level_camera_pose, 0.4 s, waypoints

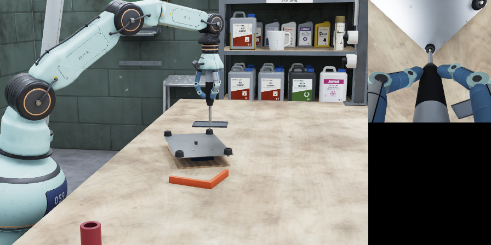R 91 300 1857, 0 100 -2, -40 2 91, 24, tips 0 -18 146, 19 10 146, -17 10 146. Base. Camera 1244, 0 21 98, 100 1 0
R523575714500600498460502591024t500500500i500500500m500500500 B500500500

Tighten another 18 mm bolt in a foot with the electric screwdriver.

R522577713500600498460502591009t500527483i465481472m534480472
